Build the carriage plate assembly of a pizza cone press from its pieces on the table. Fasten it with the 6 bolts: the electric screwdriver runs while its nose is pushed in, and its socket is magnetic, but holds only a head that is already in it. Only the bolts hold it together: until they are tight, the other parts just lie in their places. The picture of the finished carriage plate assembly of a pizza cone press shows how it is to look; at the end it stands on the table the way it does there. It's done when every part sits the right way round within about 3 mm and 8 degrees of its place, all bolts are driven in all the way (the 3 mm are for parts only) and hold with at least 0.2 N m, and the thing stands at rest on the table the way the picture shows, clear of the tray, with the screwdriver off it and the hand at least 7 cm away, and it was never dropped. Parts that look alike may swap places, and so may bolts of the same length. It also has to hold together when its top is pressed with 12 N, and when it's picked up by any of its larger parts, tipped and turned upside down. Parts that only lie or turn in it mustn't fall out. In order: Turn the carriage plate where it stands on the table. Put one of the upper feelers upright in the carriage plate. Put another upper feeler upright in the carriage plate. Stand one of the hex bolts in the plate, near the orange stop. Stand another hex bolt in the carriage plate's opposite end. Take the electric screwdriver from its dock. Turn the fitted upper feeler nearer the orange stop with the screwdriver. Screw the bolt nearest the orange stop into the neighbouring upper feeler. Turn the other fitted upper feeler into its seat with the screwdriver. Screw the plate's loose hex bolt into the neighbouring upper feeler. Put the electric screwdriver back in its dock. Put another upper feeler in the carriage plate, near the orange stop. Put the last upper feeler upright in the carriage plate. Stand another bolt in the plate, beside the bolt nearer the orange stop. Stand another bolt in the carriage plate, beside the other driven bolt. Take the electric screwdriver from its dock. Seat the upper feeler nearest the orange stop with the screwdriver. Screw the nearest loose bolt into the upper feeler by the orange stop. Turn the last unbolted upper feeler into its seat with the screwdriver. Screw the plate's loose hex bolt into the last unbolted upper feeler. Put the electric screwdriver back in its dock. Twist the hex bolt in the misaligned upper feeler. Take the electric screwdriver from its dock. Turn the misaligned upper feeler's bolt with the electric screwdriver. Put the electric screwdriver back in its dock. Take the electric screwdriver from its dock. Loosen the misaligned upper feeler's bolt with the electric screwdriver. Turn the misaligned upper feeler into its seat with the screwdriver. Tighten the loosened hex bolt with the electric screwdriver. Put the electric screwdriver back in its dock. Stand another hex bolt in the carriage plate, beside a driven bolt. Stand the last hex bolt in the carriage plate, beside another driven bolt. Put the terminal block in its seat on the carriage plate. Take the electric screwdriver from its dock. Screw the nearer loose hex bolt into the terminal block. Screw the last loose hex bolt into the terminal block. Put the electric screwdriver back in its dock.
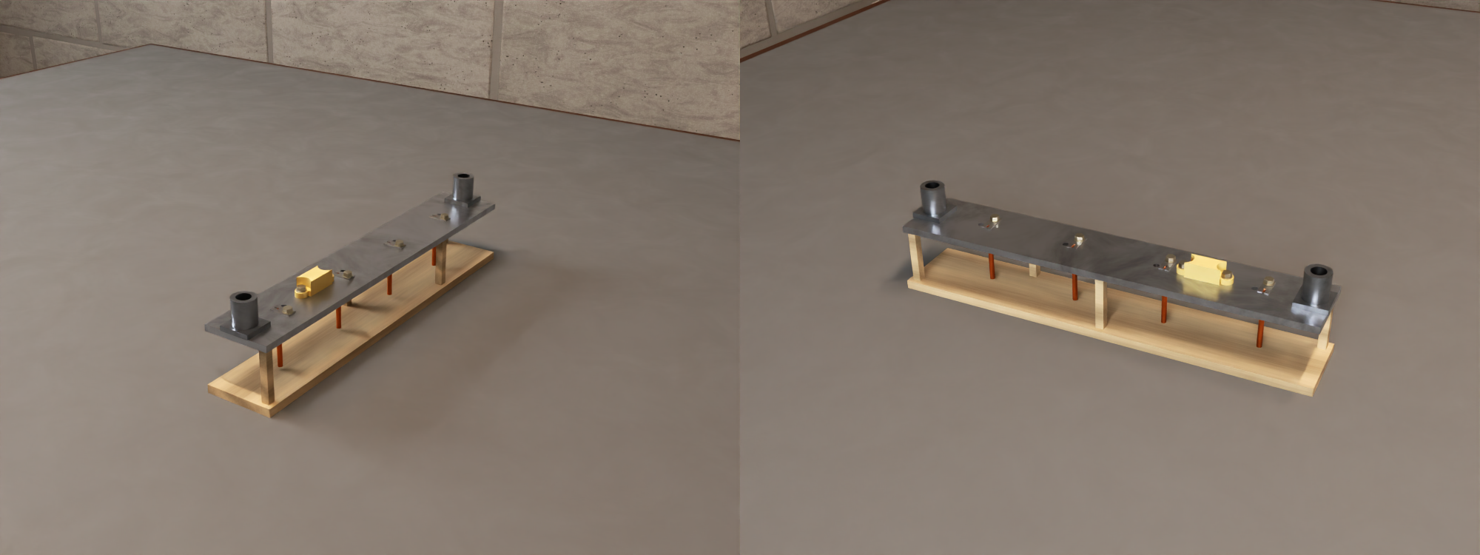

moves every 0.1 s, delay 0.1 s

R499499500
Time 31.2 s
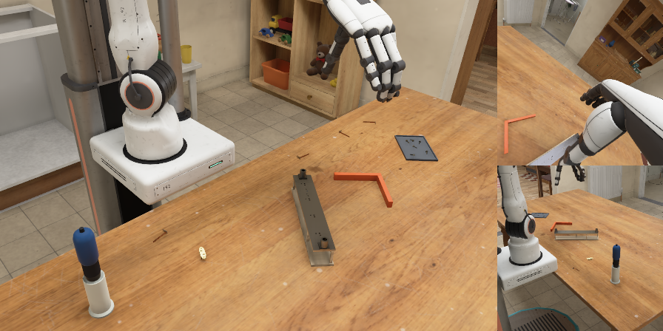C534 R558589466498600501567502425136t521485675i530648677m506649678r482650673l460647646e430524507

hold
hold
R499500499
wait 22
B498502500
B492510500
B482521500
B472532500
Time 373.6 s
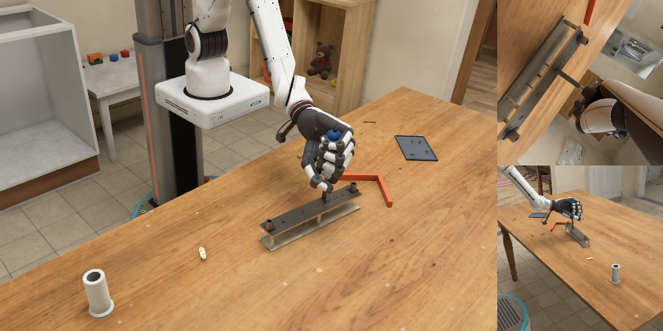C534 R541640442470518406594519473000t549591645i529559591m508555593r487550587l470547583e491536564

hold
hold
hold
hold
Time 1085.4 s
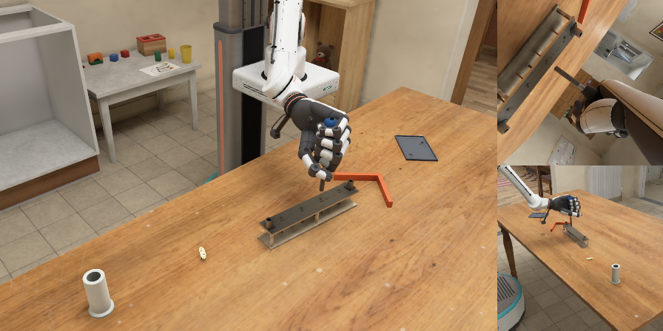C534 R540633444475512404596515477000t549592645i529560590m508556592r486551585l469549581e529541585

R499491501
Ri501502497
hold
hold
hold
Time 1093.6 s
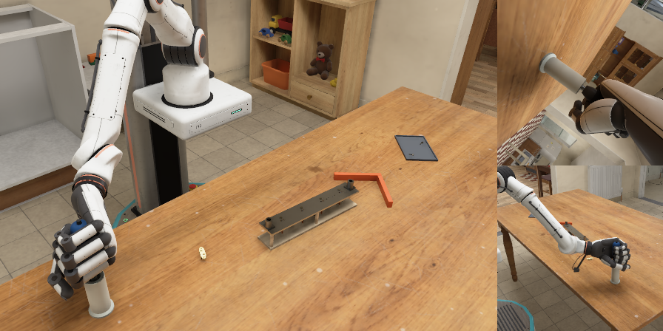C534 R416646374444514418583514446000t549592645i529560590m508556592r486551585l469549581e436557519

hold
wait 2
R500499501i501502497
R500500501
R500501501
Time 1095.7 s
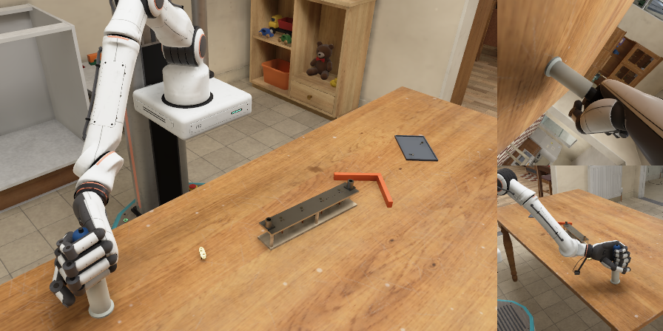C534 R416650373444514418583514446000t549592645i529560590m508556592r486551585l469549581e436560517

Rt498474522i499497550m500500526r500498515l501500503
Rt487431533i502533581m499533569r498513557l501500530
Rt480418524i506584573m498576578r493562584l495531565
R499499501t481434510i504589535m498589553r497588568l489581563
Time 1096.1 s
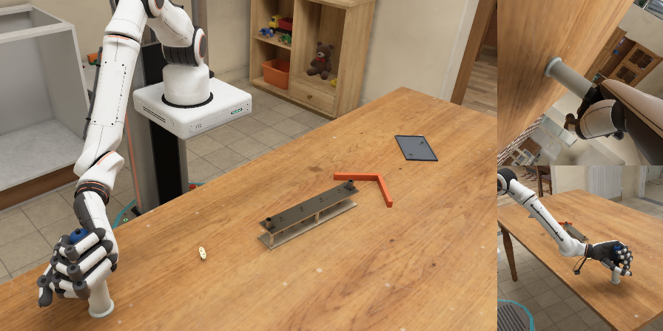C534 R416650374444513418583514446000t547562669i529556643m508557626r486548608l470546591e436560517

Rt484456497i498551504m499560516r498585526l488591531
Rt490478495i496515497m500525500l495564497
Ri498507498m500508499r500518497l502522492
Rl502510495
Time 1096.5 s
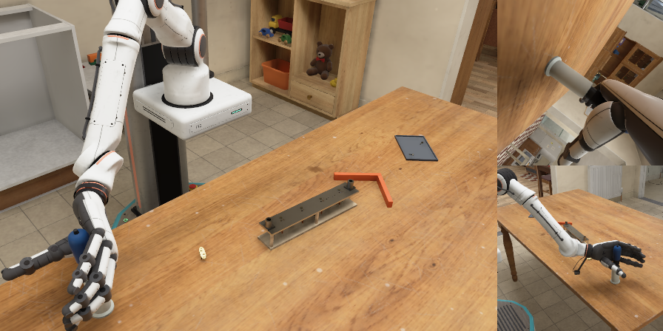C534 R416650373444514418583514446134t524488676i530642679m506645678r482645674l458637651e436560517

R501499504m500502500
R503498508
R507497514t500499500
R511495521
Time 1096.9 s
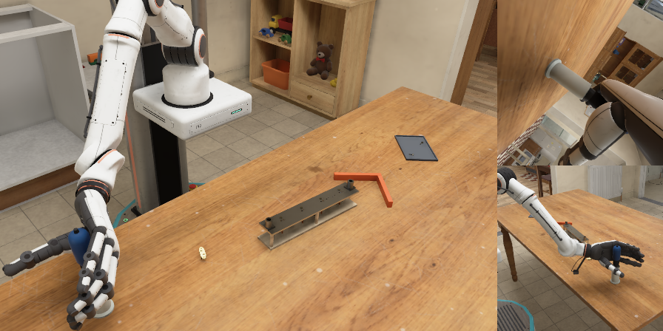C534 R416650376444514418583514446136t521485675i530647678m506649678r482650673l460647646e436559518

R513496527
R514496529
R515496530
R515496530
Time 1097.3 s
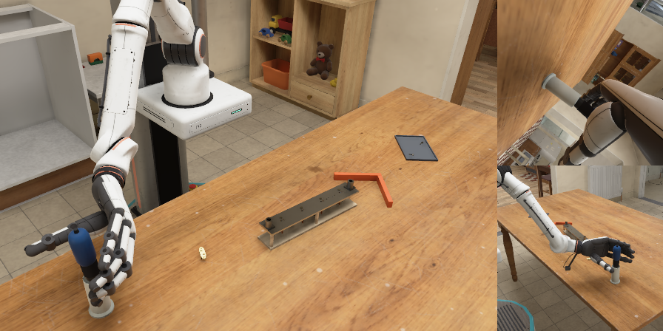C534 R423648387445514418583514446136t521484675i530647678m506649678r482650673l460647646e439552523

R514496529
R513497527
R510498522
R506498514
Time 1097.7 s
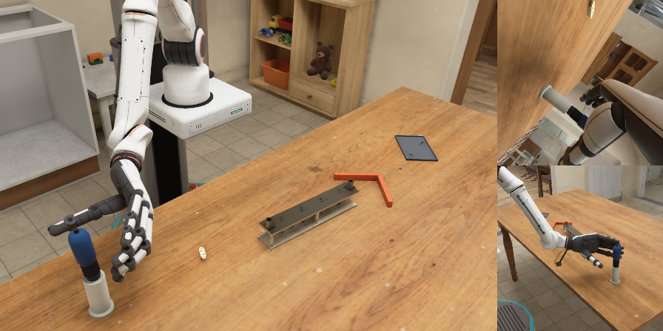C534 R429647399445514418583514446136t521484675i530647678m506649678r482650673l460647646e442546529

R503498507
hold
hold
R500499501
hold
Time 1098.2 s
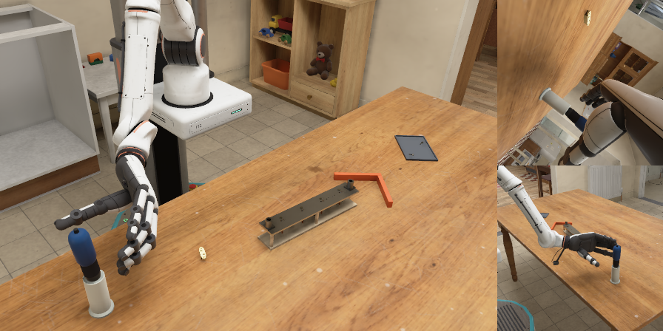C534 R430647402444514418583514446136t521484675i530647678m506649678r482650673l460647646e443544531

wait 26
Ri499502499m500491500r500498500
Ri496502499m500463493r500471500l501489505
Ri493502499m501429466r501426479l505450507
Ri493503498m503427436r503417444l510415479
Rm502457444r503444427l508426442
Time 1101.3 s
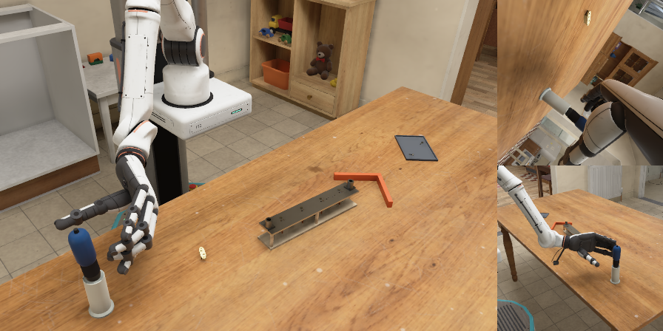C534 R430647402444514418583514446121t521484675i526647677m506606668r482613671l462628654e443544531

Rm502486469r502480450l505466434
Rm501497490r501497481l501495464
Rm500499493r501500497l500501487
Rm500500494r501500497l500501496
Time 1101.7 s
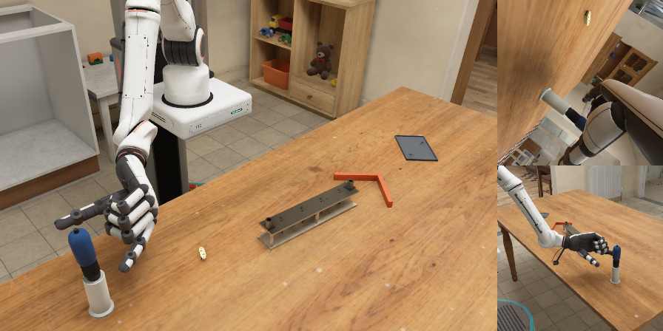C534 R430647402444514418583514446100t521484675i522648676m509562612r485556601l469555592e443544531

Rr500500497l500500497
Rr500500497l500500498 B500505500
Rr500500497 B500516500
B500529500
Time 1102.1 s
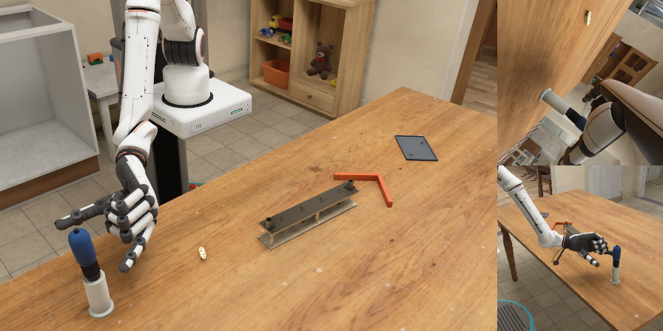C534 R430647402444514418583514446100t521484675i521648676m509562606r486556597l470555585e443544531

Rr500501498 B500541501
B500550501
B499557500
B499561500
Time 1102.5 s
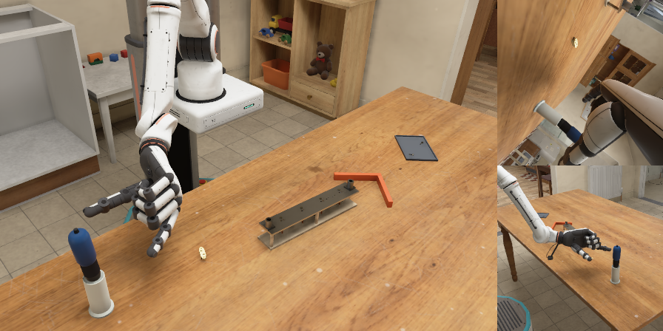C534 R443647414445514418583514446100t521484675i521648676m509562605r486557594l469555585e456544543

B500562501
B500560501
B500554500
B499547500
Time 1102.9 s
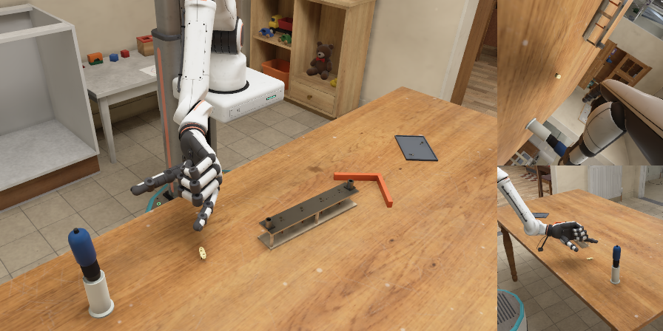C534 R463647432445514418583514446100t521484675i521648676m509562605r486557594l469555585e475544561

B499537500
B500525500
B500512500
hold
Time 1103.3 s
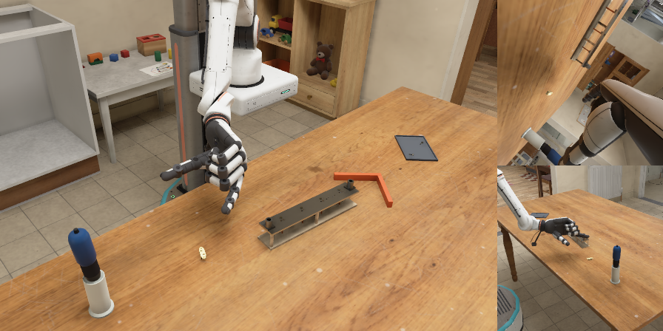C534 R475647444444513418583514446100t521484675i521648676m509562605r486557594l469555585e487544573

hold
hold
hold
hold
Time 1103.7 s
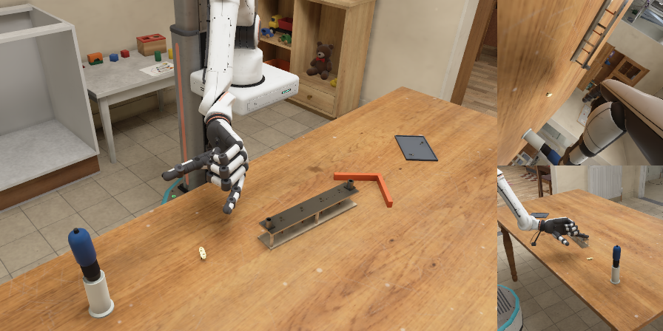C534 R475647444445514418583514446100t521484675i521648676m509562605r486557594l469555585e488544573

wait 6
R500497501t500510501i500487502
R500494501t500516501i500482502
R506493502502501498500t500515501i500483501
R516495504504503494500t500512500i500487500
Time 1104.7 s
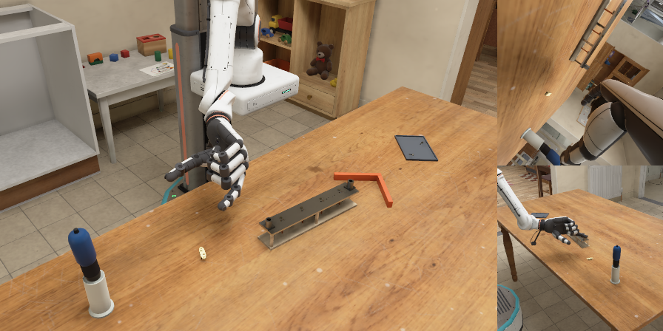C534 R475646444445514418583514446084t522494677i522636678m509562605r486557594l469555585e488543574

R524498506507505491500t500513500i500487500
R526502507509507489500t500513500i500487500
R527502507509508488500t500512500i500487495
R528503507509508487500t500510499i500488488
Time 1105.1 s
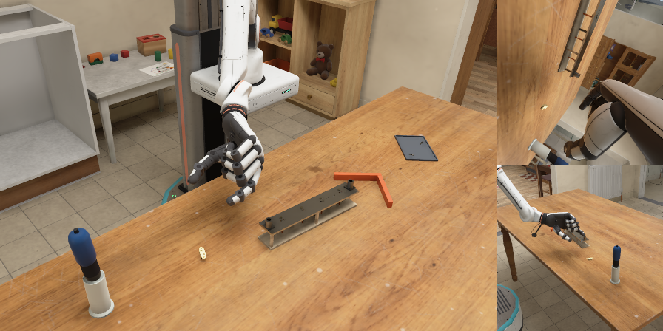C534 R485647447441531426580508440055t522512677i522616678m509562605r486557594l469555585e493540578

R526502506509507486500t500510494i502488480
R524503506509507486500t500510487i502489485
R523502505509507486500t501509484i502490492
R523502505509506486500t500503491i501490498
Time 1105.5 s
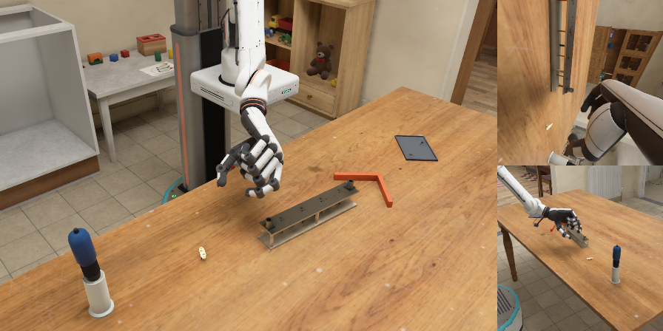C534 R496650449442553438573501432033t522527667i524600658m509562605r486557594l469555585e498537582

R523503505509506486500t501506490i501489499
R524504504509506486500t501510494i501488500
R526504504510504486500t502511495i501495500
R529504506511502487500t502508499i501495500
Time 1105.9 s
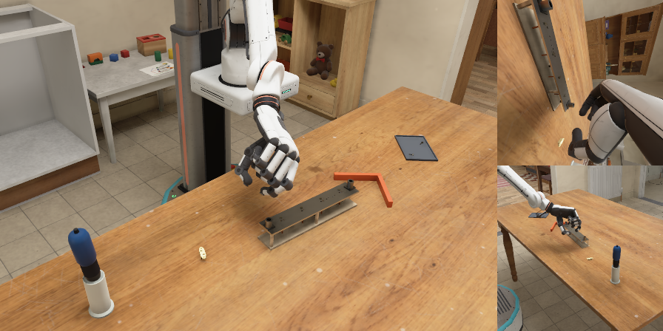C534 R507653451450572453566497425017t523536655i525586657m509562605r486557594l469555585e501537583

R530505507512501487500t501506500
R531506508513500487500t500509500
R530505508514499488500t500499499
R531504507513500488500t500503498i500494498m500500498r500500498l501500498
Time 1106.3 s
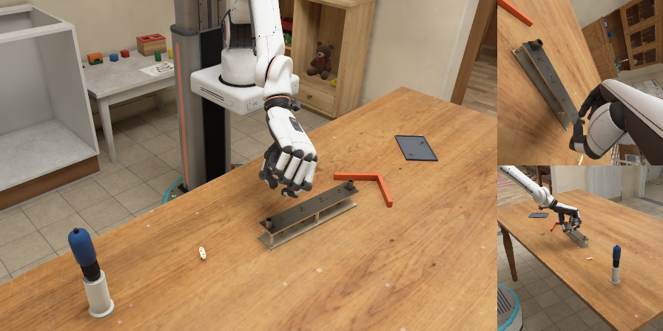C534 R520657455464588469565499424005t524546655i526583657m509562605r486557594l469555585e503538582

R529504505512501487500t501507496i502489495m500500495r500500496l501501496
R525504504512503487500t501514494i502486492r500500496
R522503503511504486500t501511496i502492495m500500495r500500496l501501496
R519504504511505486500t499499504i498509505m500500503r500500503l500500503
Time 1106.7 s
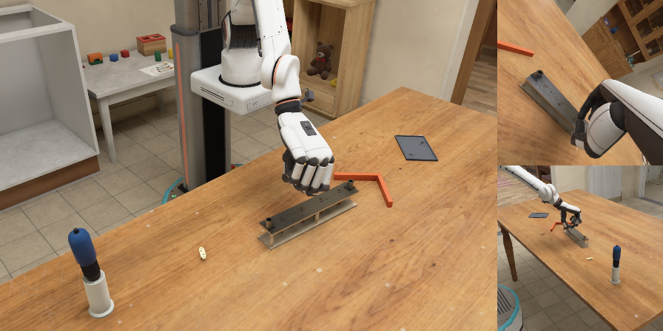C534 R532660458479597485563502422000t525552651i527573652m509561601r486557591l470556581e504541578

R516504504509505487500t499496504m500499505r500500503l500499504
R514505503507504490500t499496503i498509504
R510505502504502493500m500501503r499500501
R505506503t500500501
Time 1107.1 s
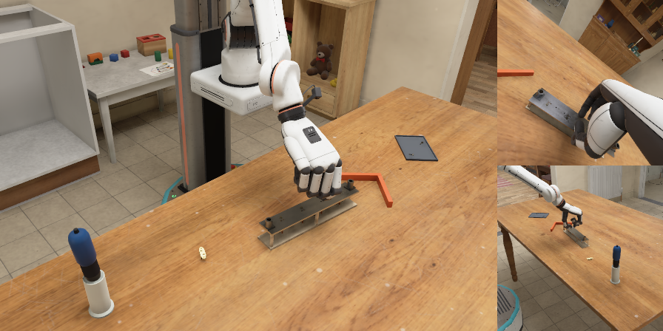C534 R541663460497600501558502418000t524551654i526582657m509561604r486557593l470555584e504544573

R500503502500500499500r500500501
hold
hold
hold
hold
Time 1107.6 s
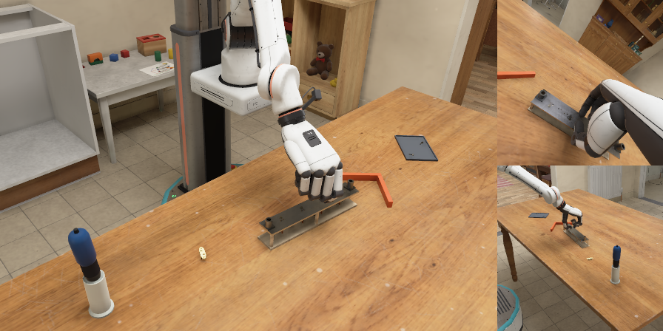C534 R542664460499600502558502418000t524551655i525583657m509562606r486557594l470555584e504545572

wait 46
R501499501
R503500503
R505501505
R507502507
R508504508
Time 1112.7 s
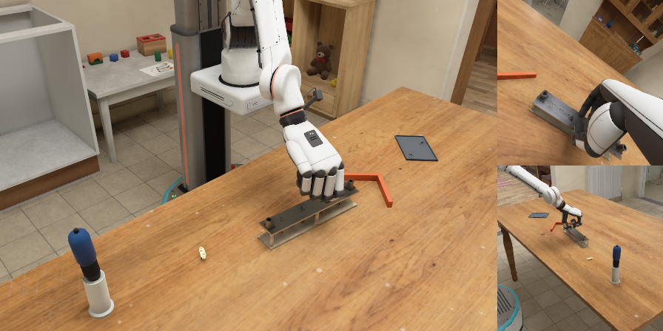C534 R543665461499600502558502418000t524551655i525583657m509562606r486557594l470555584e505545572

R505505506
R502505503
R500504501
R500503501
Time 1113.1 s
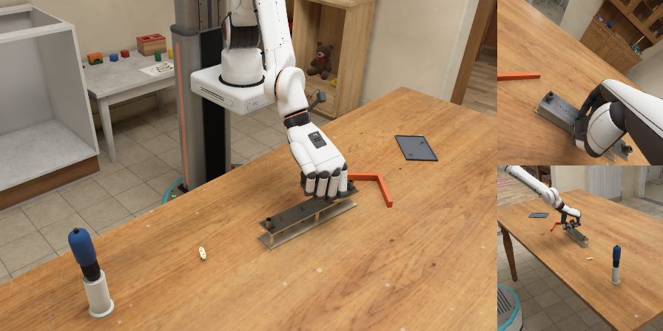C534 R545667463499600501558502418000t524551655i525583657m509562606r486557594l470555584e506545573

R500502501
hold
hold
hold
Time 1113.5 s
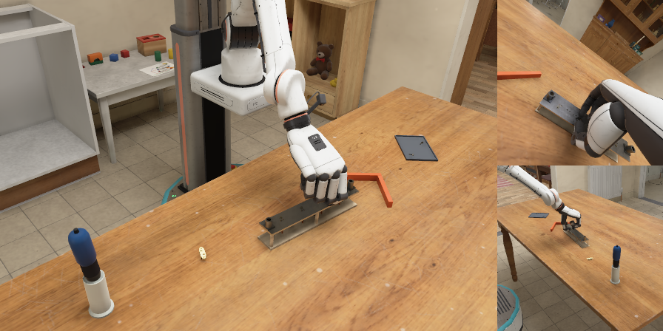C534 R545668463499600501558502418000t524551655i525583657m509562606r486557594l470555584e506545572

hold
hold
hold
R499500501
R499501501
hold
R499501501
hold
R499501501i500500501
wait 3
R499501502501500501500i499500502
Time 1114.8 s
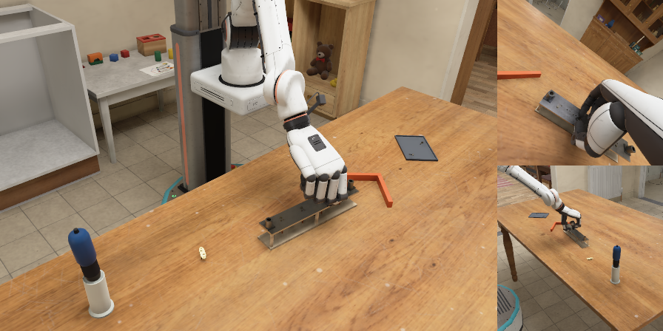C534 R545669463499600501558502418000t524551655i526582656m509562606r486557594l470555584e506546572

Rt500501500
R499501502t500505500i500496501
Ri501495500
Rt500505500i501495500
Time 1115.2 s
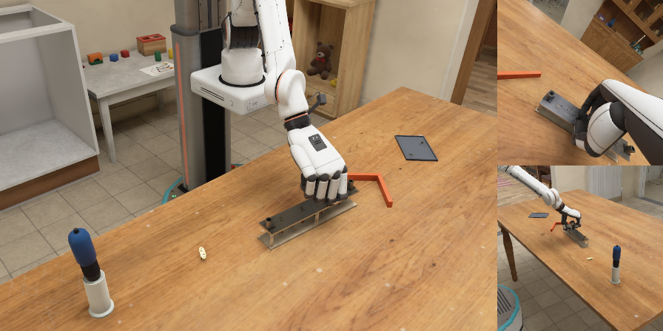C534 R545668463498600502558503418000t524553655i526582657m509562606r486557594l470555584e506546572

Rt500504500i501495500
Rt500500499i500499500
Rt500501498i500499499m500500497r500501498l500500498
Rt500503497i500498498m500499495r500500496l501500496
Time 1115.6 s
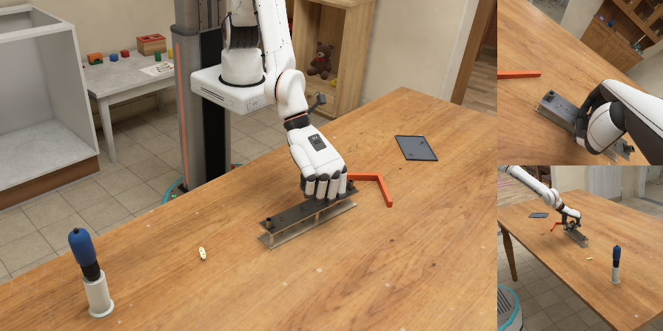C534 R545668463498600502557503418000t524556655i527577657m509562606r486557594l470555584e506546572

Rr500500496
Ri501497499m500500495r500500496l501501496
Ri500497499m500500495r500500496l501501496
Rr500500496
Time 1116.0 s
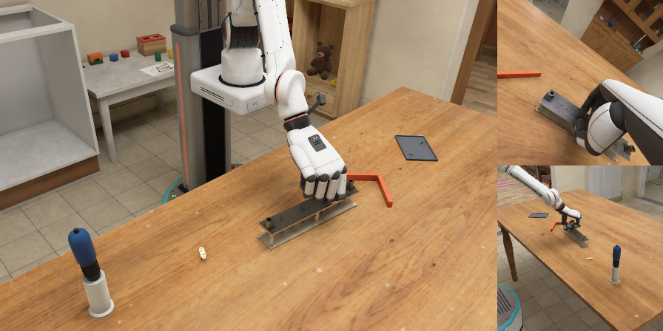C534 R545669463498600502557503418000t524556654i526577655m509561601r486557590l471555581e506546572

Rt501503499m500500496r500501496l500501497
Rm500500496r500501496l500500497
Rm500500496r500501496l499500497
Rm500501496r499501496l499501497
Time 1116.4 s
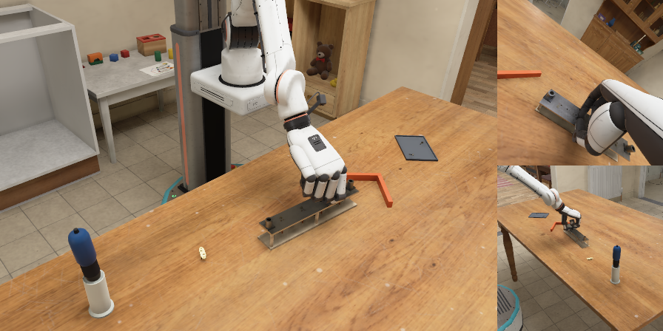C534 R545669463498600502558503418000t524556654i526577655m509562594r486558584l471557576e506546572

Rm500501497r499501497
Rm500502498r499502498l500502499
Rm500502498r500502499l500502499
Rr500502499
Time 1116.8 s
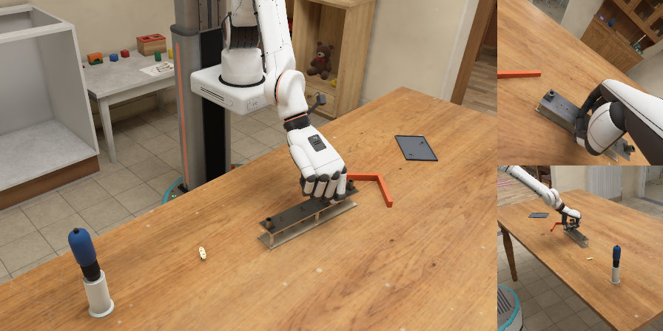C534 R545669463498600502558503418000t524557654i526577655m509562590r485559580l470558573e506546572

hold
Rt500501500m500499501r500500501l500499501
Rm500499502r500499502l500499502
Rm500499503r500499503
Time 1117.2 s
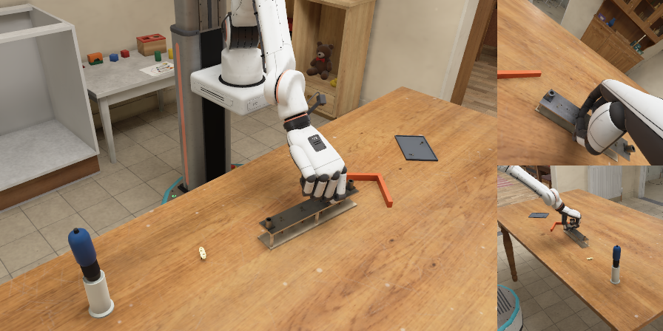C534 R545669463498600502558503418000t524558653i526577655m509564589r485561579l470559572e506546572

hold
Rm500500502l500500501
Ri500498500
hold
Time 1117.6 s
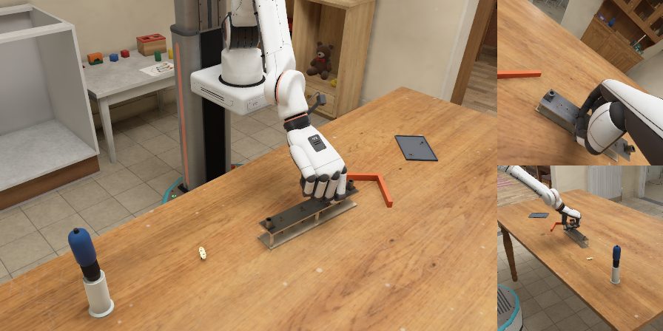C534 R545669463498600502558503418000t524558653i526577655m509563592r485560582l470559574e506546572

hold
Rt500502499
hold
hold
